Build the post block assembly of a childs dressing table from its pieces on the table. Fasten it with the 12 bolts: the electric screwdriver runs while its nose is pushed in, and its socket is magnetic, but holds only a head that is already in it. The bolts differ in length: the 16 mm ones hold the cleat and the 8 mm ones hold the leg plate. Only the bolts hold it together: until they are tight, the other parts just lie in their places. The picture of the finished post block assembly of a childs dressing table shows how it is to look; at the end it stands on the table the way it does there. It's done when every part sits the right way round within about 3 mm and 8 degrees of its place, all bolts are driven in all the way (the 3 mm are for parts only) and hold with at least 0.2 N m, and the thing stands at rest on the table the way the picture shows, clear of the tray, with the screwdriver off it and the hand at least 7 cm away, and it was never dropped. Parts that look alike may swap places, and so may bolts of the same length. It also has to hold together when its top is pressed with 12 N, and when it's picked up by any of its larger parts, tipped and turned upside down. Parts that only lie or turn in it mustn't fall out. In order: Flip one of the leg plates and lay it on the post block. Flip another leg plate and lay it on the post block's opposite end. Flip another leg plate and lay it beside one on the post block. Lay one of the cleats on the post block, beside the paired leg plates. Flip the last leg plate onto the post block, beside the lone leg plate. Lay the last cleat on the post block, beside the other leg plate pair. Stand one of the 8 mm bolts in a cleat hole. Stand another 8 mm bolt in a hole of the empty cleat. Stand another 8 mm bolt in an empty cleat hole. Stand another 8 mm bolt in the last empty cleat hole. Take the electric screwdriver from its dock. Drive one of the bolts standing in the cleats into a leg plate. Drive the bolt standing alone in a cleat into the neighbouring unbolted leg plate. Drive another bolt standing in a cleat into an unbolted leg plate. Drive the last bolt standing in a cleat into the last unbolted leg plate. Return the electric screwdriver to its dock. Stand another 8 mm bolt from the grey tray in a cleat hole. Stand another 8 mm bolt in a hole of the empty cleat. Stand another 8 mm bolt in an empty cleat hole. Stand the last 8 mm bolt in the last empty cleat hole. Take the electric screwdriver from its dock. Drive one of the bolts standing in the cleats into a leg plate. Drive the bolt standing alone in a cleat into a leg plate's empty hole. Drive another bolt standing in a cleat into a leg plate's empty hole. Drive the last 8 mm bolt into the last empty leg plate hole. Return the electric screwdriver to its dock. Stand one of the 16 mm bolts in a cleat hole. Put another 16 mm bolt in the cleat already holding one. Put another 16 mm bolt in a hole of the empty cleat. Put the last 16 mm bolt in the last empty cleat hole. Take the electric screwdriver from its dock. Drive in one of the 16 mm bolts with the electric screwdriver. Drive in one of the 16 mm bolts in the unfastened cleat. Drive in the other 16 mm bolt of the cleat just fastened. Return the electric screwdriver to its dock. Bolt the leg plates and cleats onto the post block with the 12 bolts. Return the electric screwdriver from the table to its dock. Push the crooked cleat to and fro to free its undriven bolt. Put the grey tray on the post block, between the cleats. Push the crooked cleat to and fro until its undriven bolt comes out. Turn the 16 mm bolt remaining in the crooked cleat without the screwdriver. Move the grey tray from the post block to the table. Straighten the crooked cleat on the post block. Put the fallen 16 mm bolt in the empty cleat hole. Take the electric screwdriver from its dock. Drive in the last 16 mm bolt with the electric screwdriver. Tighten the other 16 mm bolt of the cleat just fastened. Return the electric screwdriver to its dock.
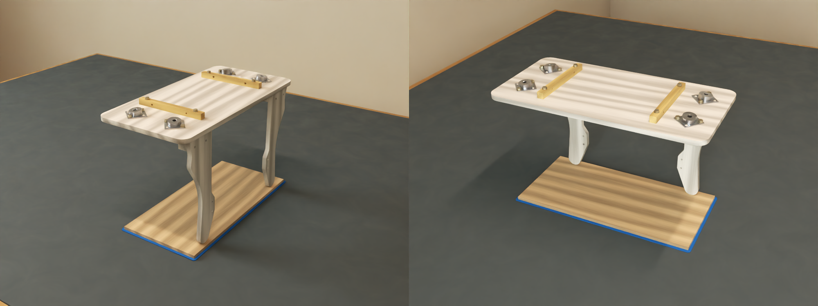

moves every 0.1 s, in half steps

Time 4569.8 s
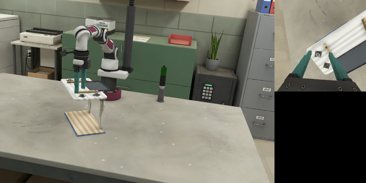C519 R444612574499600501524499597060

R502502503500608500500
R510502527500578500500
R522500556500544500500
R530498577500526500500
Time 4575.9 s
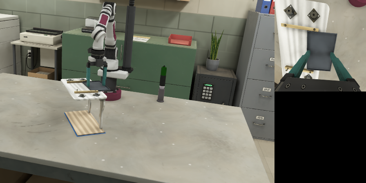C519 R457617610500600501589500546070

hold
hold
hold
hold
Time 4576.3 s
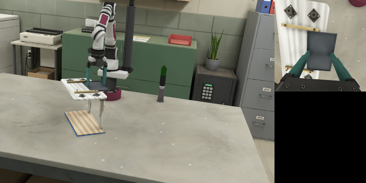C519 R457617610500600501589500546070

hold
hold
hold
hold
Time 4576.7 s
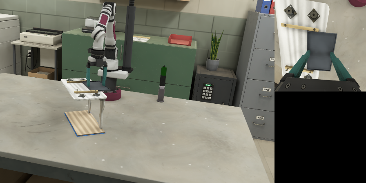C519 R457617610500600501589500546070

hold
hold
hold
hold
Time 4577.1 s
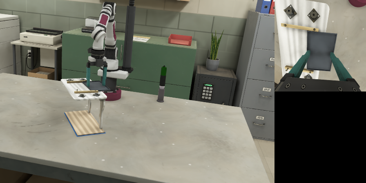C519 R457617610500600501589500546070

hold
hold
hold
hold
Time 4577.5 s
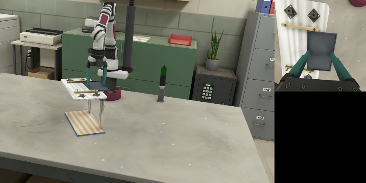C519 R457617610500600501589500546070

hold
hold
hold
hold
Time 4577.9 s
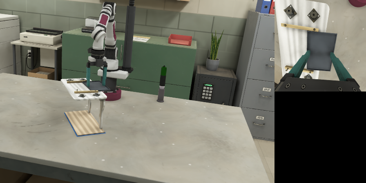C519 R457617610500600501589500546070

hold
hold
hold
hold
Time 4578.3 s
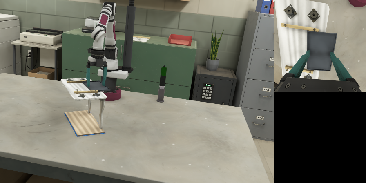C519 R457617610500600501589500546070

hold
hold
R499500498500496500500
R498500497500494500500
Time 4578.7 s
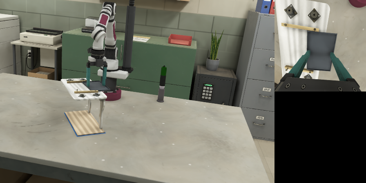C519 R457617610500600501588500548070

R495500496500492500500
R493500498500490500500
R493500498500490500500
R494500499500492500500
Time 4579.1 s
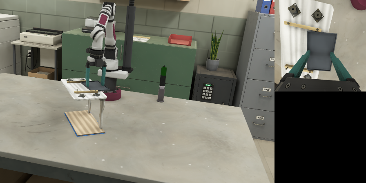C519 R456617610500600501586500552070

R494500499500492500500
hold
hold
hold
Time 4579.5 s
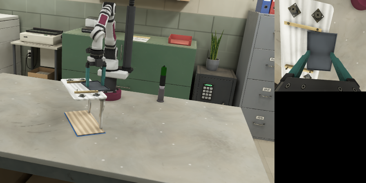C519 R456617610500600501586500552070

hold
hold
hold
hold
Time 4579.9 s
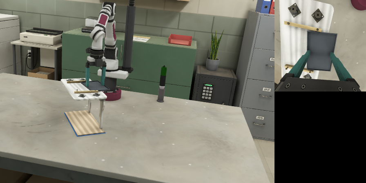C519 R456617610500600501586500552070

hold
hold
hold
hold
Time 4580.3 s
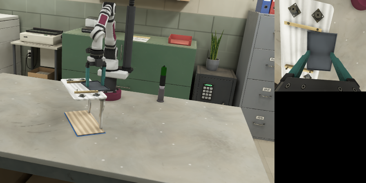C519 R456617610500600501585500552070

R496500498500492500490
hold
hold
hold
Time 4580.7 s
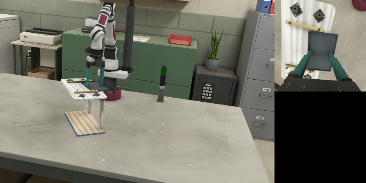C519 R456617610500600501584500553060

hold
R501492502
R501482502
R500478500
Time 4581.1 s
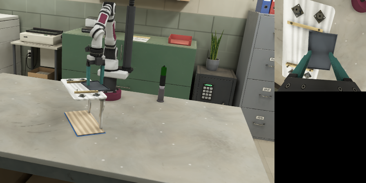C519 R456615610500600501584500555060

R498480501500496500500
R498488501500460500500
R500496500500418500460
R499500498500392500460
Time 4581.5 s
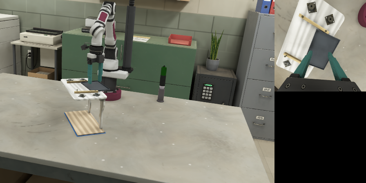C519 R456613610500600501557499582048

R499500498500388500460
R500500500500388500460
R499500498500392500500
R487500472500418500500
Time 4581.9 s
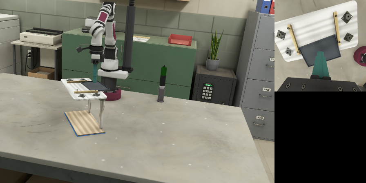C519 R455613609499600501482499598000

R473500440500450500500
R466502423498468501500
R465502419497472500500
R466500418497472500500
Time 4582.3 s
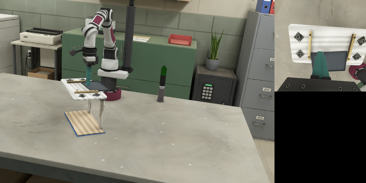C519 R449613593500600502458498591000

R465498416498472501500
R465498416498474501500
R468500419498474501500
R478502447497482500500
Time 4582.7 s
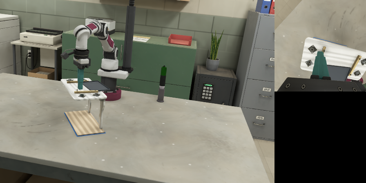C519 R443612577499600502441498581000

R491504477
R498508494
R502518499
R500520500
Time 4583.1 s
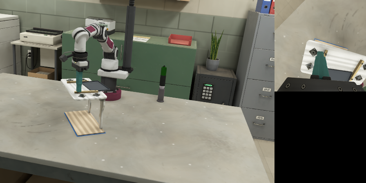C519 R442615576500600501440499580000

R500514500
R500510500
R500508500
hold
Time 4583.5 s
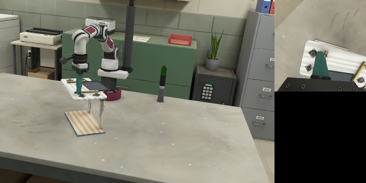C519 R442617576499600501440499580000

hold
hold
hold
hold
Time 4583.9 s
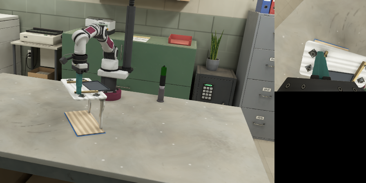C519 R442617576499600501440499580000

hold
hold
hold
hold
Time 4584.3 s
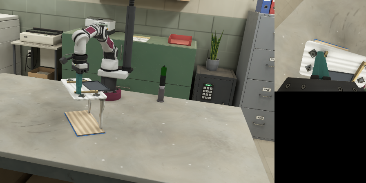C519 R442617576499600501440499580000

R500500500500500500528
R498500501
hold
R497500502
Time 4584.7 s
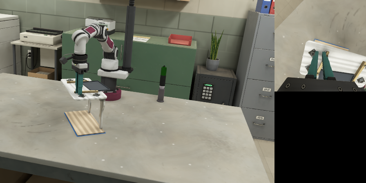C519 R442617576500600501441499581014

hold
R495502504
hold
hold
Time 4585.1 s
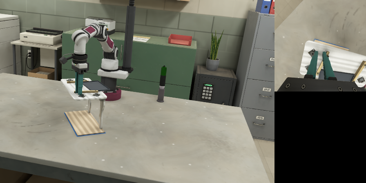C519 R442617576500600501442499581015

hold
hold
hold
hold
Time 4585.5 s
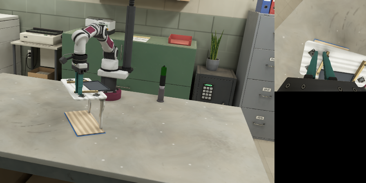C519 R442617576500600501442499581016

hold
hold
hold
hold
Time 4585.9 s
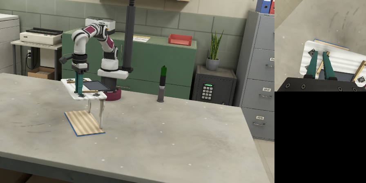C519 R442617576500600501442499582017

hold
hold
hold
hold
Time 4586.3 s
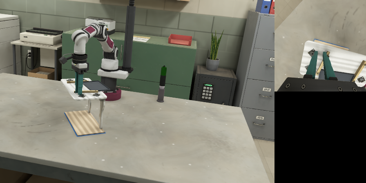C519 R442617576500600501442499582017

hold
hold
hold
hold
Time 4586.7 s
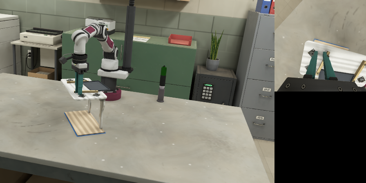C519 R442617576500600501442499582018

hold
hold
hold
hold
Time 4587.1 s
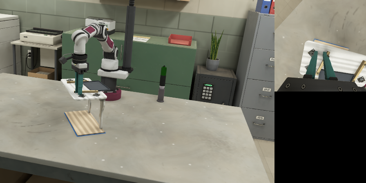C519 R442617576500600501442499582018

hold
hold
hold
hold
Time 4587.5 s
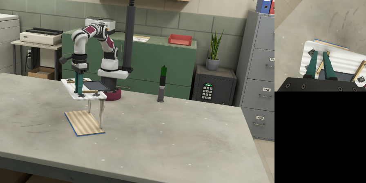C519 R442617576500600501442499582018

hold
R497502500500496503500
hold
hold
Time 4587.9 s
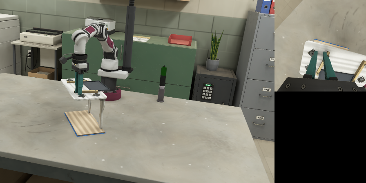C519 R442617576500600501442499582018

hold
hold
hold
hold
